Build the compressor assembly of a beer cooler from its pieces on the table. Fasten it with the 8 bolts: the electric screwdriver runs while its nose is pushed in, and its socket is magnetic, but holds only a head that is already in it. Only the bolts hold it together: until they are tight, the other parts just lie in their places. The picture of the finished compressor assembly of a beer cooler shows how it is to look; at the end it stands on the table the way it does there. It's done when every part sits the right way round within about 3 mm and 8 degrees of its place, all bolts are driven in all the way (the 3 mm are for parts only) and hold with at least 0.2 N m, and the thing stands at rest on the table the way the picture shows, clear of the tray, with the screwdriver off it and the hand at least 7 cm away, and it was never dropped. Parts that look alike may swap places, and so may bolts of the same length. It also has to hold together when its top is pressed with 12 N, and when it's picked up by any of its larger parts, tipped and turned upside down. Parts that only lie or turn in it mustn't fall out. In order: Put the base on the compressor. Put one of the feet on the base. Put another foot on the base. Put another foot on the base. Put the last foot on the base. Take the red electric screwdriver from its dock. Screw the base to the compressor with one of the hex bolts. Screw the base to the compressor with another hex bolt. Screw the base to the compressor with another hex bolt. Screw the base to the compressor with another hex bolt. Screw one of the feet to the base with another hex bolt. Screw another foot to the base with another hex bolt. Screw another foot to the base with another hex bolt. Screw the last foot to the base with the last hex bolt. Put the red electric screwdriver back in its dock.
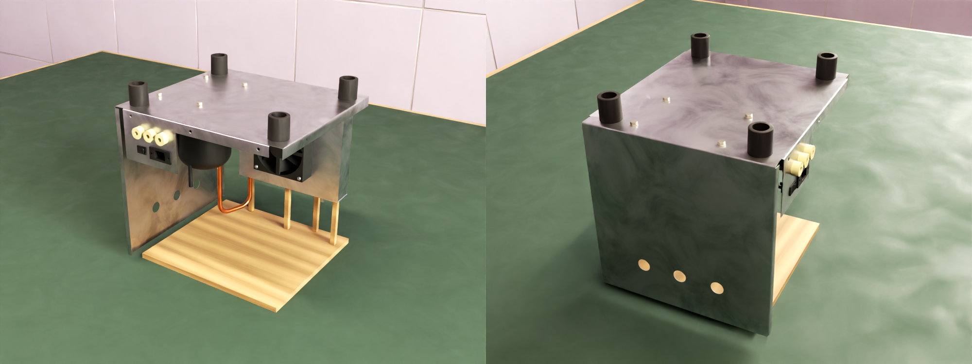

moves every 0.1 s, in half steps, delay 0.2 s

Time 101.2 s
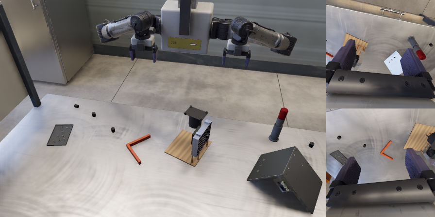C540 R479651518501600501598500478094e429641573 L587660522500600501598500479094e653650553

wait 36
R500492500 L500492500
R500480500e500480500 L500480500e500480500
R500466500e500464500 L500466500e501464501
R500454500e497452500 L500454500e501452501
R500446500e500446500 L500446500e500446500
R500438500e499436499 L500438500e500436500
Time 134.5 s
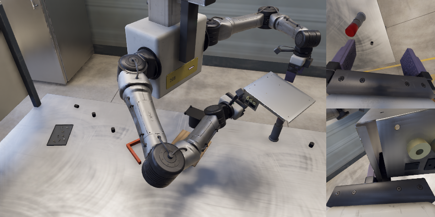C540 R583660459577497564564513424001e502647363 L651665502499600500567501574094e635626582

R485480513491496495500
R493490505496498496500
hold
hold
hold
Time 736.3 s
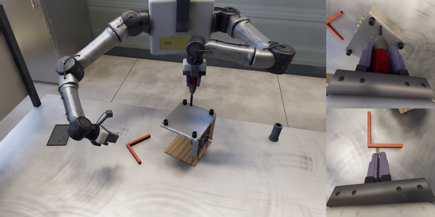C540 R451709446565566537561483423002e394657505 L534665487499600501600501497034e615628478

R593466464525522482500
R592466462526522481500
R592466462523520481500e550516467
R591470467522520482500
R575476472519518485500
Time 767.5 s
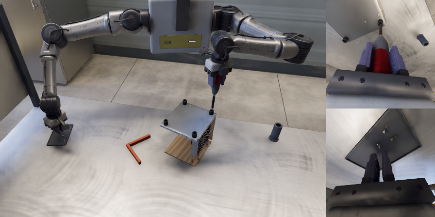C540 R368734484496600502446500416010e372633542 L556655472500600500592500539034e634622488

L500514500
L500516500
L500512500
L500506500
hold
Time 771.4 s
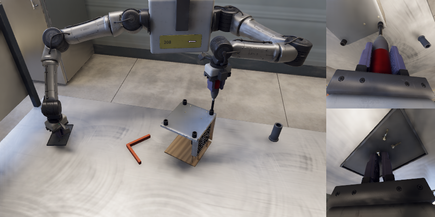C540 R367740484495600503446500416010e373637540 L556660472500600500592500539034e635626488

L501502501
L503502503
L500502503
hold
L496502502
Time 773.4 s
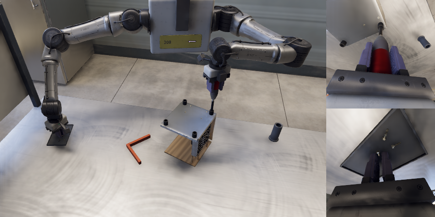C540 R367740484495600503446500416010e373637540 L555662472501600501592499539034e634626488

L503502503
hold
L499502501
hold
hold
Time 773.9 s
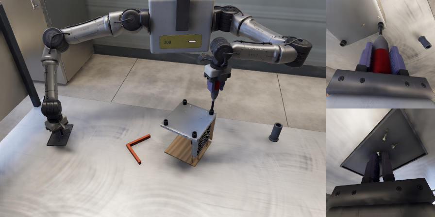C540 R367740484495600503446500416010e373637540 L556662472499600500592500539034e635627489

hold
hold
hold
hold
hold
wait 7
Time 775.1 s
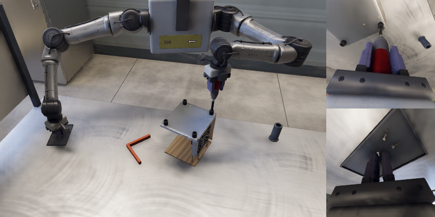C540 R367740484495600503446500416010e373637540 L556662472500600500592500539034e635626488

hold
L500504500
L500506500
L500508500
L500508500
hold
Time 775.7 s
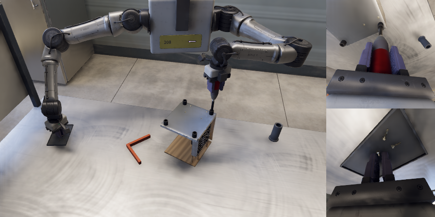C540 R367740484495600503446500416010e373637540 L556662472500600500592500539034e635627488

hold
hold
hold
Le500514500
L500506500
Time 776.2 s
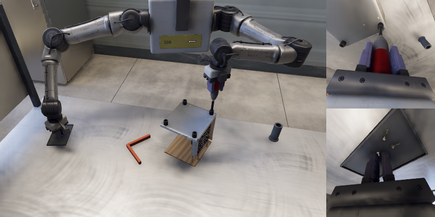C540 R367740484495600503446500416010e373637540 L556662472500600500592500539034e635627488

L500508500
hold
R500502500500500500490
L500508500
hold
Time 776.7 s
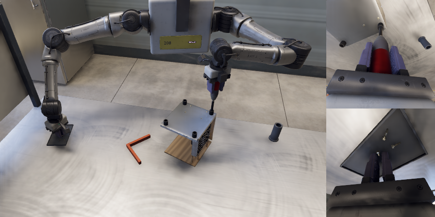C540 R367740484495600503446500416010e373637541 L556663472500600500592500539034e634629488

L500508500
hold
L500508500
hold
L500508500
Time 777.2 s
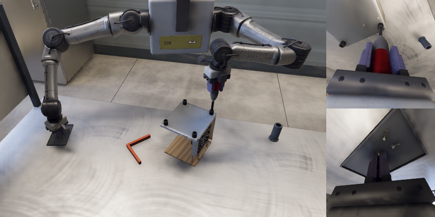C540 R367740484496600503446500416002e373637540 L556663472500600500592500539034e634629488

L500510500
hold
hold
hold
hold
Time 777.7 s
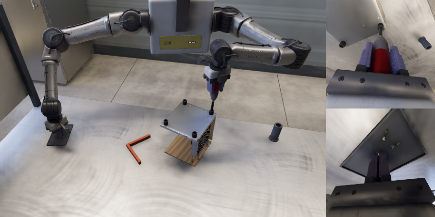C540 R367740484495600503446500416002e373637541 L556663472500600500592500539034e634629488

hold
R503500500
R507482498500500497500
R517464494500498494500 L500508500
R544458478499492486500
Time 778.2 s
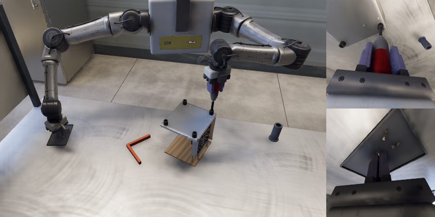C540 R367740484495600503446500416002e373637540 L556663472500600500592500539034e634629488

R575466466498486476500 L499510499
R595474460497484470500
R597474459497484468500
R595472460497484468500
R593474461496484469500 L500508500
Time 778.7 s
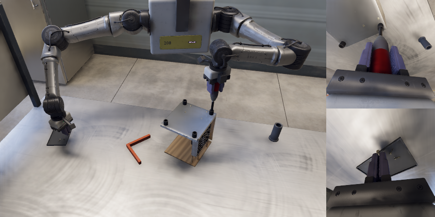C540 R382732478510599502454506412002e372635540 L556664472500600501592500539034e634629488

R595474462496484469500e510514474
R596470464497484468500 L500508500
R593468464497484468500 L500510500
R593470464497484468500
R592468462496486469500
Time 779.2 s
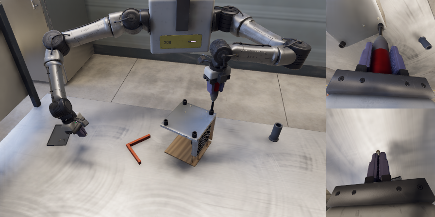C540 R404725468535594502469514406002e375639534 L556664472500600500592500539034e634629488

R593468461496486469500
R593468461496484469500
R593468461497484468500
R592468460499484469500
R590466461496484469500
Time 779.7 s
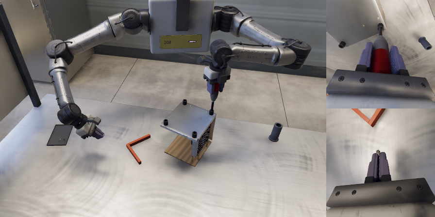C540 R429717458560580505487516402002e380647525 L556664472500600500592500539034e635629489

R592466462496484469500
R591466464496484469500e545530449 L500510500
R593466464497484468500
R592466462496486469500
R592468462497484470500
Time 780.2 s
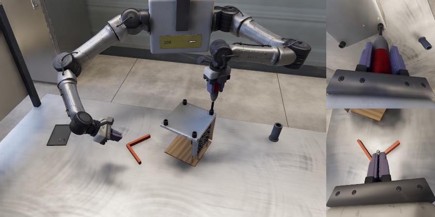C540 R456707446580558515508514401002e390657512 L556664472500600500592500539034e635629488

R590466461497484470500
R590468461497486470500
R583472463496486472500
R568480470498488476500 L500512500
R546484480499492483500
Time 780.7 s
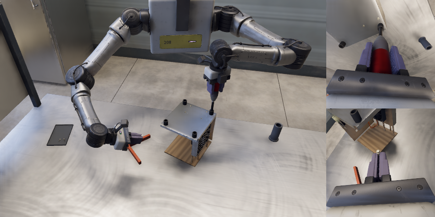C540 R480698435590535526525506403002e408666497 L556664472500600500592500539034e635629489

R522492491
hold
hold
L500510500
hold
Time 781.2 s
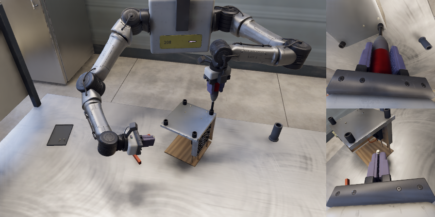C540 R491695430592523531532501405002e419669491 L556664472500600501592500539034e635629489

hold
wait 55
L500504500
L500494500
L499476499
L496458496
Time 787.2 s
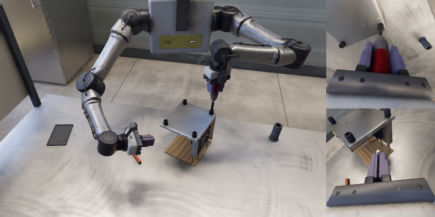C540 R490695430592523531532501405002e419669491 L556664472500600500592500539034e635629489

R500498500499500499500 L472452483500506500500
L443464464499512501500
R499500499 L423480451499518501500
L417488445500520500500e422468458
L417492445500520500500e418460462
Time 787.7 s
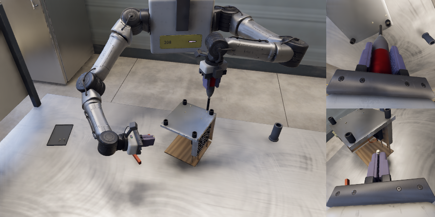C540 R490695430592523531532500405002e419669491 L548655468499600500594500534034e628624484

Re496498499 L416490444497518500500
L414492445499520501500e411486470
Re494504500 L416490447500520500500
L417488442497520500500e407484480
L416498441499520499500
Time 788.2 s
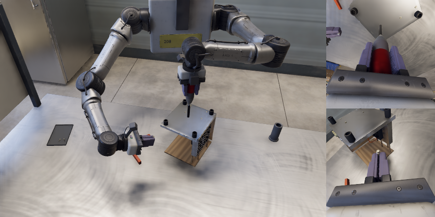C540 R490695430592523531532501405002e419668491 L525652454500600501599500516034e606619474

L414492442499520501500
L414496442499518501500
L420492448499518501500
L429492450497516500500
R504494501 L448494462497512500500
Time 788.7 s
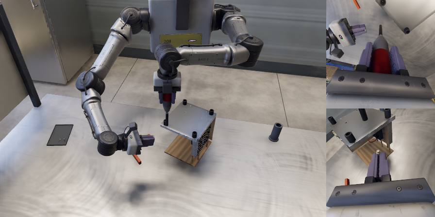C540 R490695430592523531532500405002e419668491 L505652440500600501600500500034e579616471

R512484505 L468496476
R513484504 L487498488500502500500
R507494501
L500498497
hold
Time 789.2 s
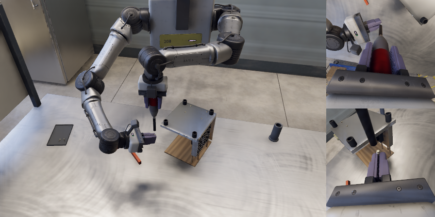C540 R492693431592523531532500405002e418667491 L493651432500600500600500491034e562614473

hold
hold
R500500500
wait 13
R500498500
R497492500
R497484500
R497480500
R499480499 L500498500
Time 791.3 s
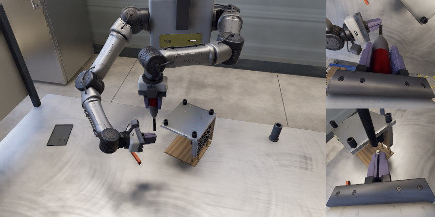C540 R492692431592523531532500405002e418667491 L493651432500600500600500491034e562614473

R499486499
R497492500
hold
R499498501
R497498500
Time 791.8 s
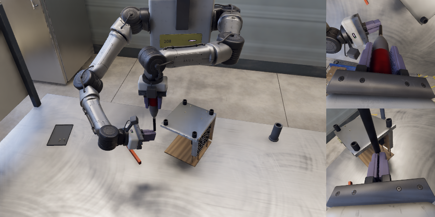C540 R492688431592523531532500405002e417666491 L493651432500600500600500491034e562614473

hold
R498500496
R501500496
R503498497
R503498500
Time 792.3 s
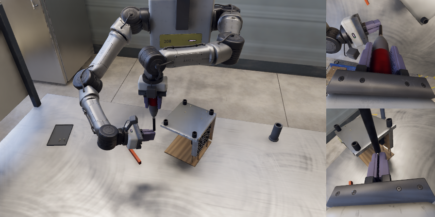C540 R491688431592523531532501405002e417666491 L493650432499600500600501491034e562614473

R503498503
R500498503
R497498503
R496498502
R499498499
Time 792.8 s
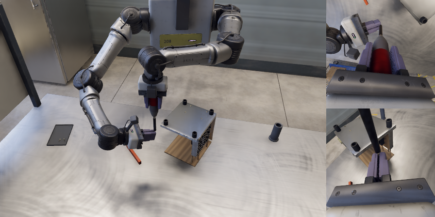C540 R492688431592523531532501405002e417666491 L493650432500600500600500491034e562614473

hold
hold
R501500499
hold
hold
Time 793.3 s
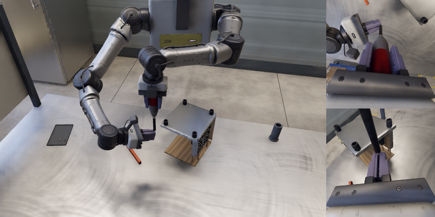C540 R491688431592523531532501405002e416666491 L493650432499600500600501491034e562614473

hold
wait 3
L500500500500506500500
L499500501500516500500
L499500501500520500500
hold
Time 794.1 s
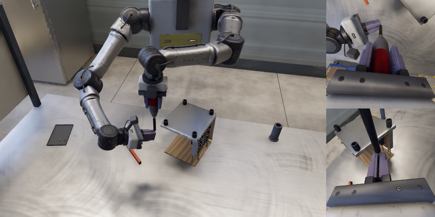C540 R492688431592523531532500405002e417666491 L493650432500600500599500490034e562614473

hold
hold
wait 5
L500500500500508500500
L500500500500518500500
L501500499501518501500
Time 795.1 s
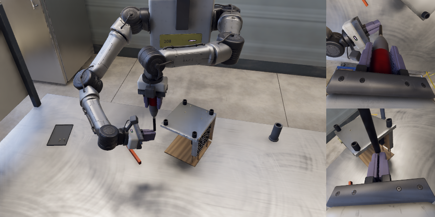C540 R492688431592523531532500405002e417666491 L493651432500600500598500481034e562614473

L501500499501510501500
hold
hold
hold
hold
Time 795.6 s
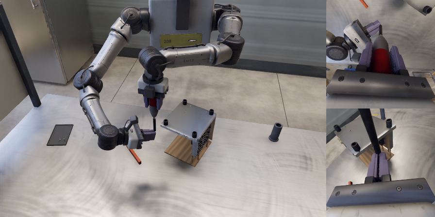C540 R492688431592523531532500405002e417666491 L493651432500600500596500471034e562615473

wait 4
R500500497
R501500496
R503500494
R501500496
R500500497500500500500
hold
hold
